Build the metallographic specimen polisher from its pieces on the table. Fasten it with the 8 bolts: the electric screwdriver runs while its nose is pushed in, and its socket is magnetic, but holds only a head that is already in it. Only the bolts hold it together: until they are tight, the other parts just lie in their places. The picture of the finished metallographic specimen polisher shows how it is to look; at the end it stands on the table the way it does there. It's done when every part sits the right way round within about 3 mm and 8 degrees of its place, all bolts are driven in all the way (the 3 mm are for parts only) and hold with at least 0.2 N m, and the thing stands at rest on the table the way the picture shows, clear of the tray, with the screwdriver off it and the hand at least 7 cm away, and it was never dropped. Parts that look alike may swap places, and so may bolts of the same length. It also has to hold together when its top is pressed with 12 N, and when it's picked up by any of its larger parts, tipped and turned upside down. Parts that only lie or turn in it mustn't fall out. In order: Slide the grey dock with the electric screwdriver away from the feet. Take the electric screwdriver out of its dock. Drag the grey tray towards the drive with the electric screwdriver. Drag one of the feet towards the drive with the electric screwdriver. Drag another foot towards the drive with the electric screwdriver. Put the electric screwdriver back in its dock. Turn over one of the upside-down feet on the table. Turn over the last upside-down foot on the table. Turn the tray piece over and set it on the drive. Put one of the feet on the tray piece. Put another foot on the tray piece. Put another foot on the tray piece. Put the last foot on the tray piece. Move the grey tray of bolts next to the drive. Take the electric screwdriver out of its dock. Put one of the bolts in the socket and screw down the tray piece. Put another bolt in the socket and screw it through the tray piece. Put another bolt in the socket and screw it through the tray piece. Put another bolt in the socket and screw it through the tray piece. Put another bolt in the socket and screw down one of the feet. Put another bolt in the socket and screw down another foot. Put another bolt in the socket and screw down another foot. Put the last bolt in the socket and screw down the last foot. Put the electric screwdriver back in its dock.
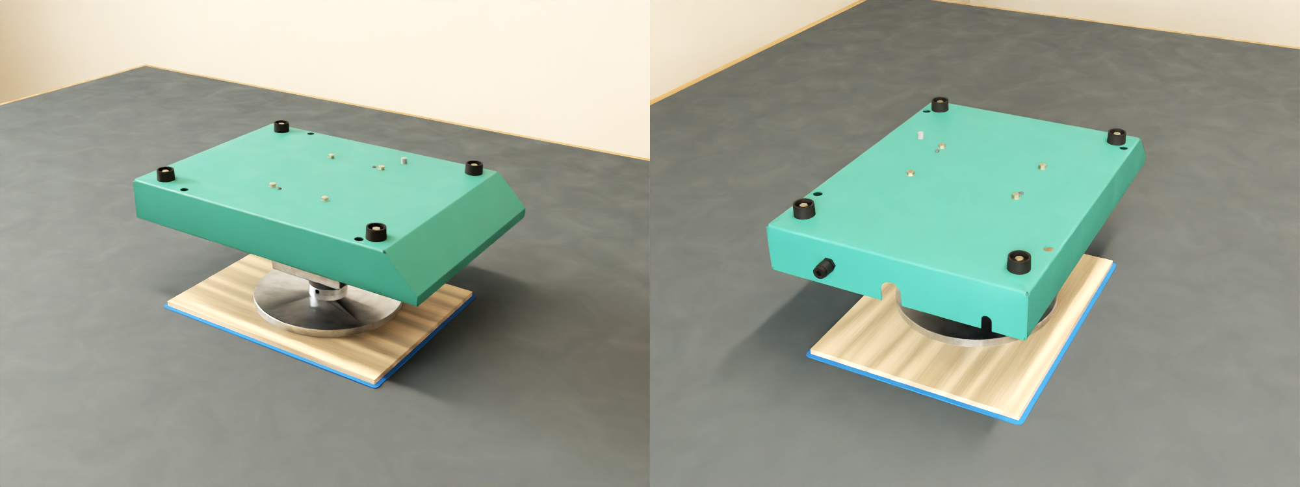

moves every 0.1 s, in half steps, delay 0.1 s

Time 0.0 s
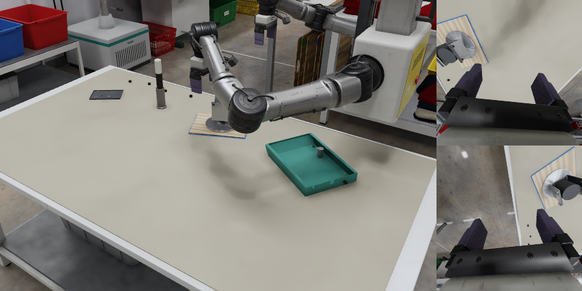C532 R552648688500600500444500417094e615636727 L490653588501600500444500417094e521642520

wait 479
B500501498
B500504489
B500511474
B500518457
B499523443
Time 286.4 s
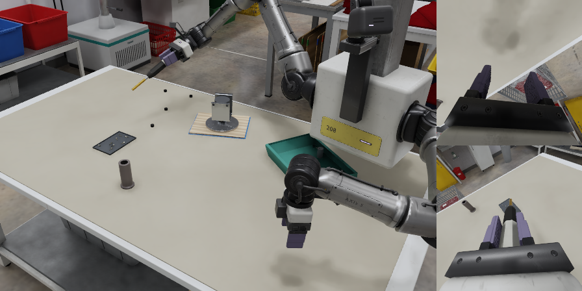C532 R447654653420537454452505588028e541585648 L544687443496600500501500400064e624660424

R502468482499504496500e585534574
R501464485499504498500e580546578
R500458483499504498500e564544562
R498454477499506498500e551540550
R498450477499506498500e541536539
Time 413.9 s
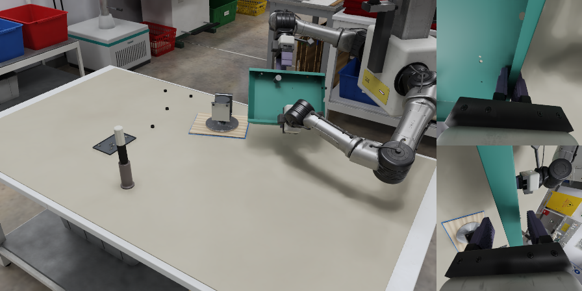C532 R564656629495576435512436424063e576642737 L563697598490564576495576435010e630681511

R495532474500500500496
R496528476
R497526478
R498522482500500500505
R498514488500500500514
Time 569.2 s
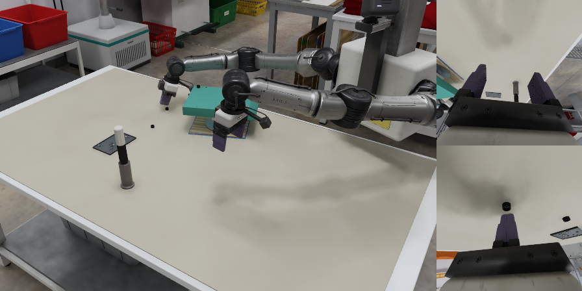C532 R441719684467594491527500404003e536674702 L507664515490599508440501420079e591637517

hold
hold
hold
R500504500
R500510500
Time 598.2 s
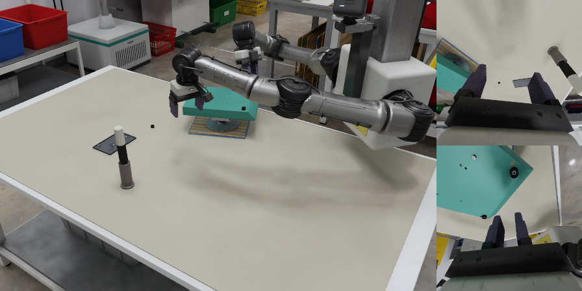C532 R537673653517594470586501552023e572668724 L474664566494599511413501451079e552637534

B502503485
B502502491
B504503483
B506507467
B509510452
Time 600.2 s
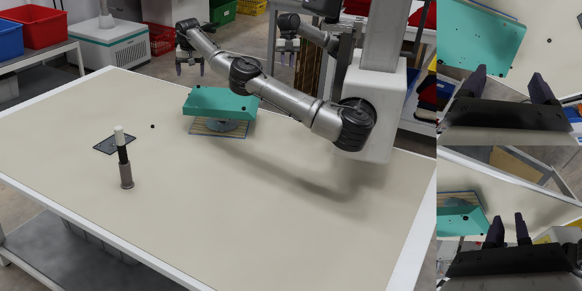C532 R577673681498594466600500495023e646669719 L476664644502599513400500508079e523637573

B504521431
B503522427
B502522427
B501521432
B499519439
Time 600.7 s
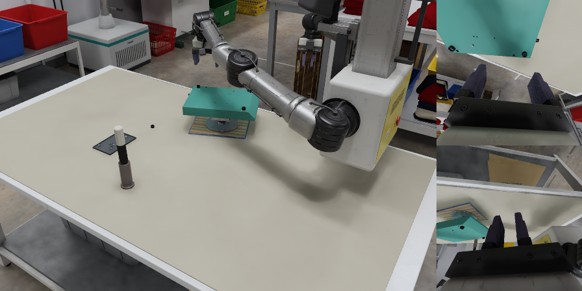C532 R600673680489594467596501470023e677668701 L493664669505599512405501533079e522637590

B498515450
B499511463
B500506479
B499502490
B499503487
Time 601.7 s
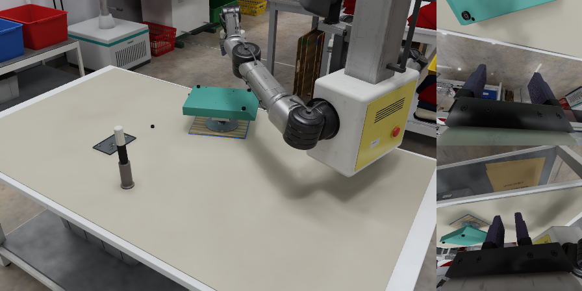C532 R628673671481594472583501445023e707668670 L522664691508599510418501558079e527637607

B493521427
B492520429
B491517435
B492514445
B493510457
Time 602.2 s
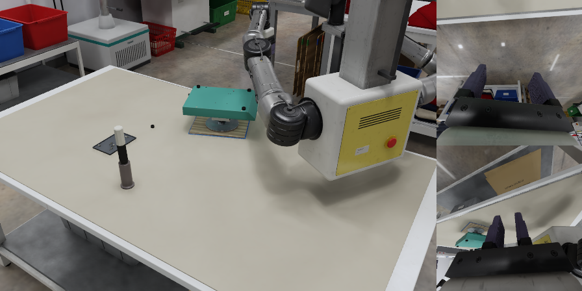C532 R652673654474594478567501425023e729668633 L555664700510599508436501577079e538637618

B495506471
B498503487
hold
hold
hold
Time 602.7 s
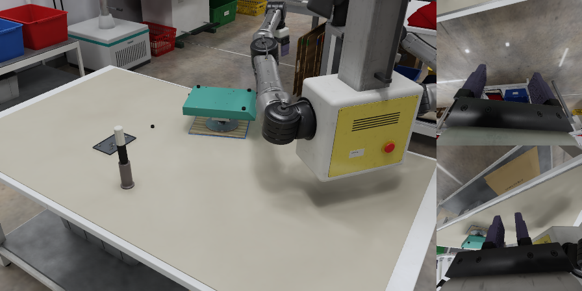C532 R661673647472594480559500420023e735668618 L568664701511599507443501582079e544637621

hold
hold
hold
hold
hold
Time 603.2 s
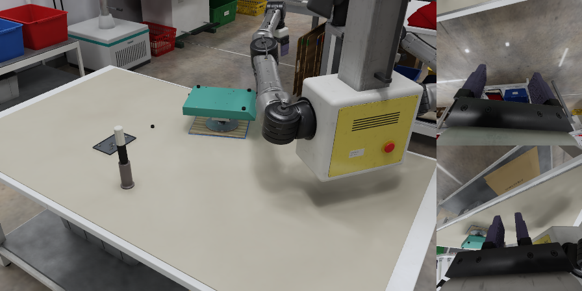C532 R661673647472594480560500420023e735668619 L568664701511599507443501582079e543637621

hold
hold
hold
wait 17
L495502498500500500478
L481504494500498500500
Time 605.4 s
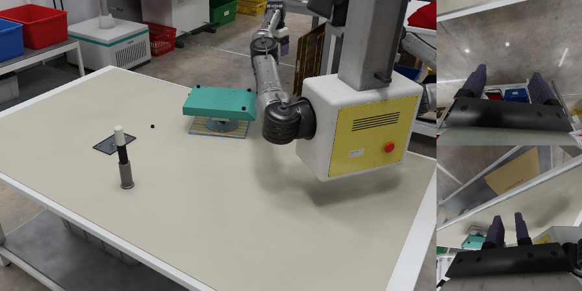C532 R661673647472594480560500420023e735668619 L568664701511599507443501582079e543637621

L461508486501494502460
L437510477503490503460
L419514469503488503461
L407518465503484501500
L404522461503482501500e388516465
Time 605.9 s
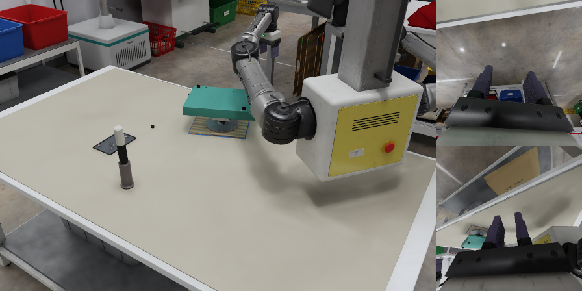C532 R661673647472594480560500420023e735668618 L556666697508599509438498578054e523641618

L403524459501482502500
L401526458501482502500
L399524459501480502500
L400520461501480502500
L401520465501478502500e430510450
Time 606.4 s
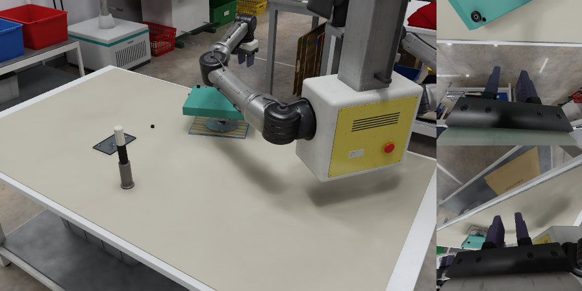C532 R661673647472594480560500420023e734669619 L530673686505599512426495567033e496646607

L399524465501478502500
L398524463500478500500
L398522463500476500500
L398520463500474500500
L398522463500474500500e454508448
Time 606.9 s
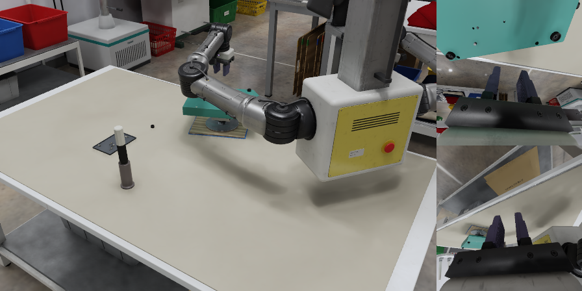C532 R661673647472594480560500420023e735669619 L503678676501599514414494550033e479650593

Re500500500 L402522462500474500500
L402520462499472498500
L405522457499472498500
L404528455499470498500
L403524458501470497500
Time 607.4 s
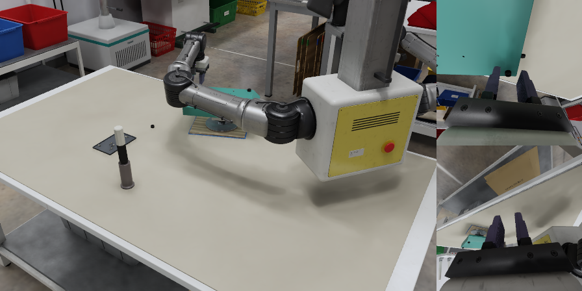C532 R661673647472594480560500420023e735668618 L477685666499599513404495527033e468653579

L400526463501470497500
L403530466499470498500
L410540468499470498500
L421554473501472497500
L426566475501474497500
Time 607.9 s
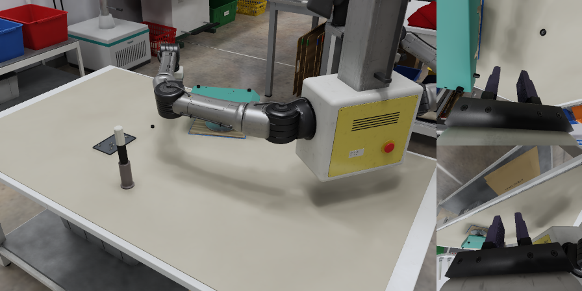C532 R661673647472594480560500420023e735669619 L452692656497599513400497499033e462657569

L426574477499474498500
L431574477499474498500e498522494
L445566481501480497500
L463554485502486499500
L482544491
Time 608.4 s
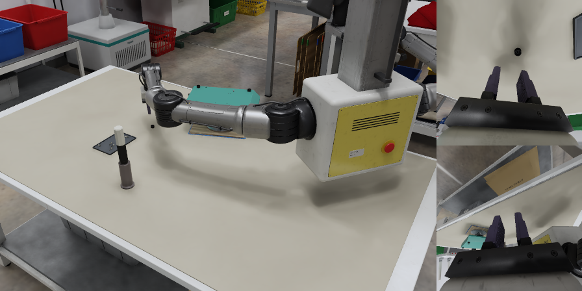C532 R661673647472594480560500420023e735669619 L433711650497599513403500477033e461664566

L494530496500498500500
L500514500
hold
L500500500
hold
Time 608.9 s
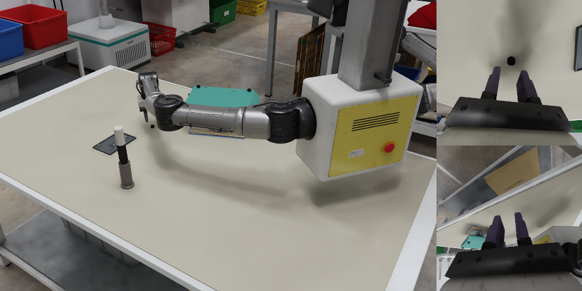C532 R661673647472594480560500420023e735669619 L431717648497599513403500474033e461667565

hold
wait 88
L500500500500500500497
L501508497500500500496
L501520497500500500509
L501526496
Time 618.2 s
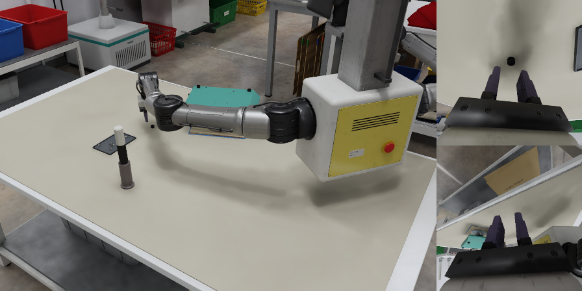C532 R661673647472594480560500420023e735669619 L431718648497599513403500474033e461667565

L499526498500500500497
L498520501
L499514503500500500497
L501508502
L500504500500500500497
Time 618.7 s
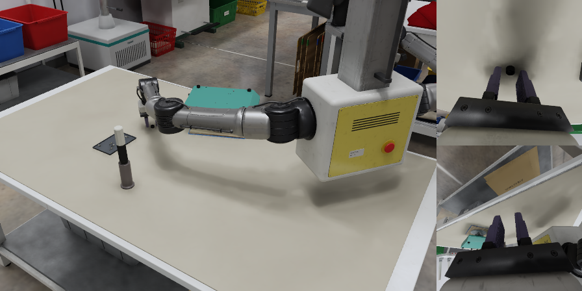C532 R661673647472594480560500420023e735669619 L431724648497599513403500474027e461669565

hold
L500498500500500500497
L500498500
hold
L500500500500500500497
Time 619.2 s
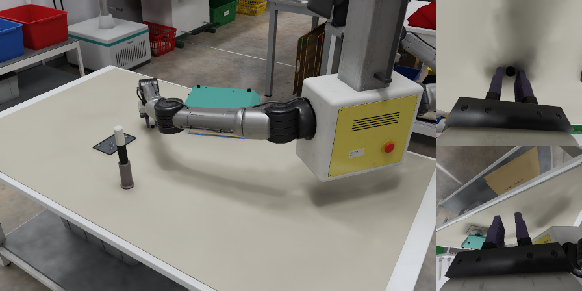C532 R661673647472594480560500420023e735669619 L431724648497599513403500474024e461670565

hold
L500500500500500500497
hold
hold
L500500500500500500497
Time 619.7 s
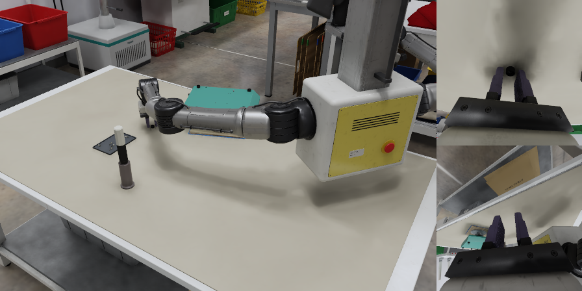C532 R661673647472594480560500420023e735669619 L431724648497599513403500474021e461670565

hold
L500500500500500500497
hold
L500500500500500500497
hold
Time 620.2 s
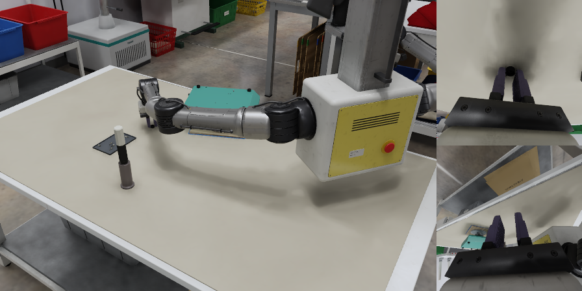C532 R661673647472594480560500420023e735669619 L431724648497599513403500474018e461670565

hold
L500500500500500500496
hold
hold
hold
L500500500500500500496
L500500500500500500509
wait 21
L500496500
L500482500
L502464499
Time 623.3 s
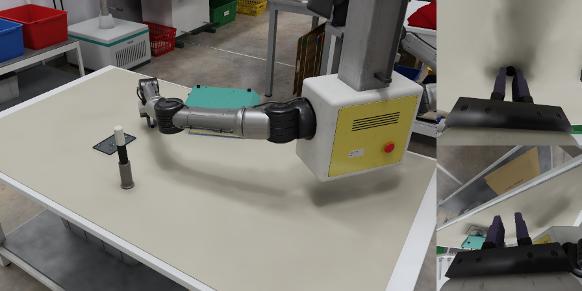C532 R661673647472594480560500420023e735669619 L431723648497599513403500474015e461670565

L508444499500502500500
L521430495499508498500e490468482
Re500500500 L548426485501516496500
L572430475502524493500
L585428470502530493500
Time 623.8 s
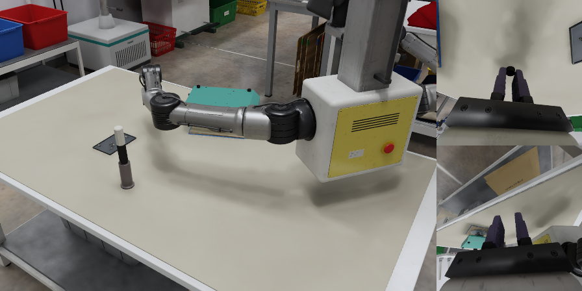C532 R661673647472594480560500420023e734669619 L438707646499599513402502482015e459663561

L588428472501532496500
L584428475499530498500
L585432477499530498500
L584438475499530503500
L580450474499528504500
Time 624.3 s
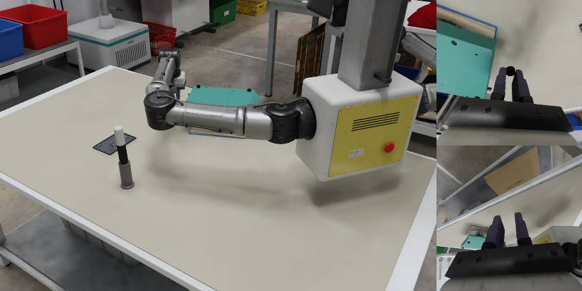C532 R661673647472594480560500420023e735669619 L461689639505599514400504509015e456657552

L567474481499522504500
L549498487499516503500
L525518493
L509526497
L499518498500500500500
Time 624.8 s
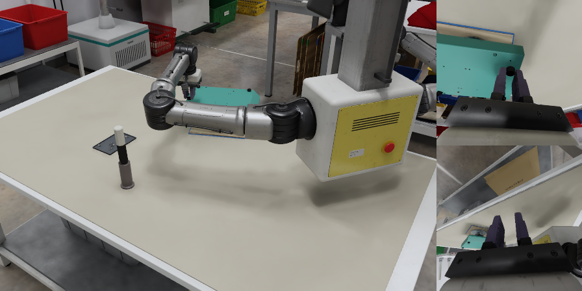C532 R661673647472594480560500420023e735669619 L473686635504599512403501524015e455656550

hold
L500500500
hold
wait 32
L500504500
L501514502
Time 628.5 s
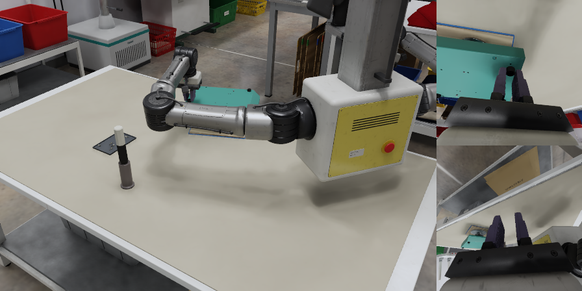C532 R661673647472594480560500420023e735669619 L473688635504599512403501524015e455657550

L501518502
L501516502
L501510502
L498508501
hold
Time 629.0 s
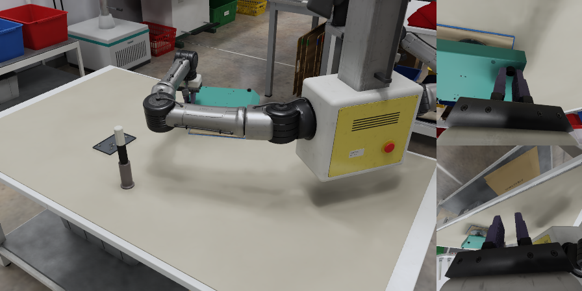C532 R661673647472594480560500420023e735669619 L474691635504599512403501524015e455658550

hold
L500500500500500500515
L500500500500500500508
hold
hold
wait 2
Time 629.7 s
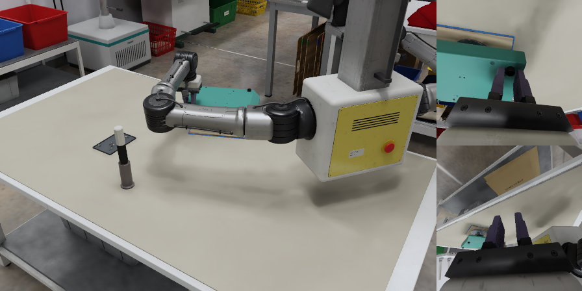C532 R661673647472594480560500420023e735669619 L473692635504599512403501524023e455658550

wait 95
L500498500
L500488500
L497474499500500500514
L489460498500496500500
L473454495499492498540e498478494
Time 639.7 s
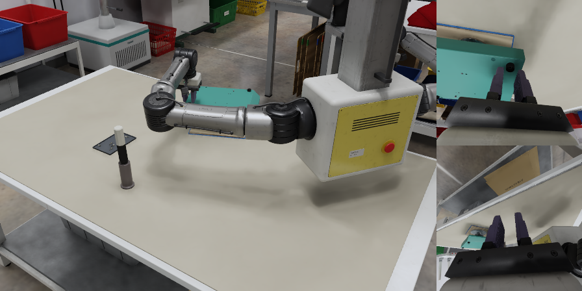C532 R661673647472594480560500420023e735669619 L473688635504599512403500524023e455658550

Re500500500 L440474487497484497540
L412504478496478495540e495498472
L398530470494478496536
L398536468495484498500
L401546465496490499500
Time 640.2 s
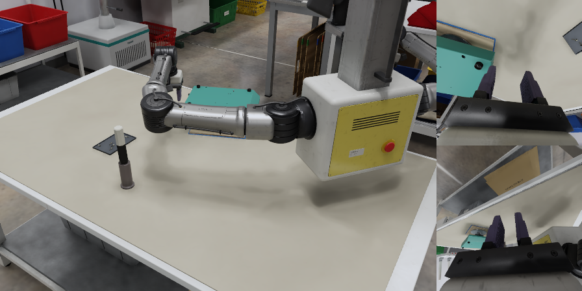C532 R661673647472594480560500420023e735668618 L454687630505599510400504508053e454656545

L403542466496498501500
L404540468497506503500
L405540470497512503500
L403542470495520504500
L401544471496526506500e503504516
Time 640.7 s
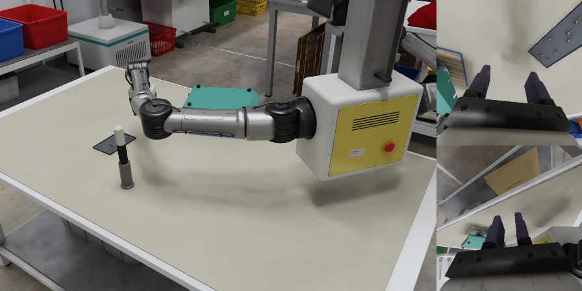C532 R661673647472594480560500420023e735668618 L428698621505600506401504511066e454659541

Re499502503 L401542471496534506500
L401540471496540506500e506506536
L407540471494544506500
L415528475496542508500
L441526482496534506500
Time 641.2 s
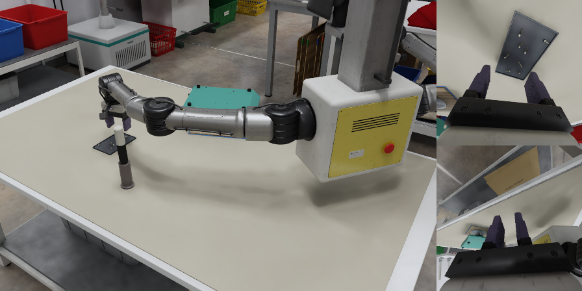C532 R661673647472594480560500420023e734669619 L403708613502600501410501543066e455661549

L465518491497524503500
L484508497
L494502500
hold
hold
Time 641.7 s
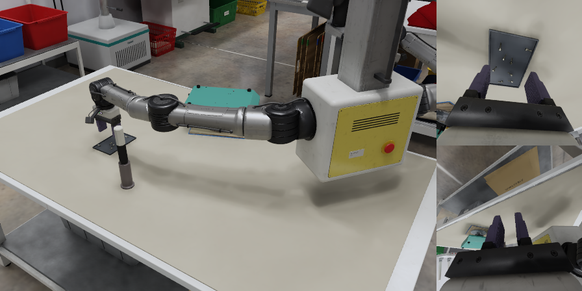C532 R661673647472594480560500420023e734669619 L396711611501600500417501555066e458662557

hold
hold
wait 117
L500504500
L500518500
L500532500500502500500
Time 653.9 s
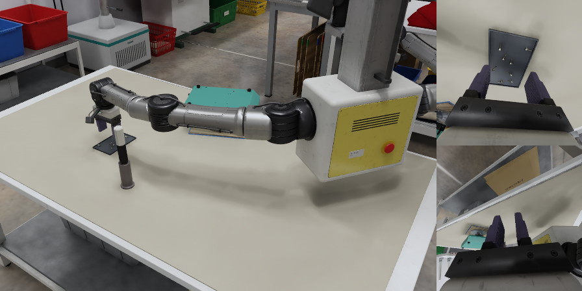C532 R661673647472594480560500420023e734669619 L396711611500600500417500555066e458662557

L502542499
L503542501
L502538499
L500530500
L500522500
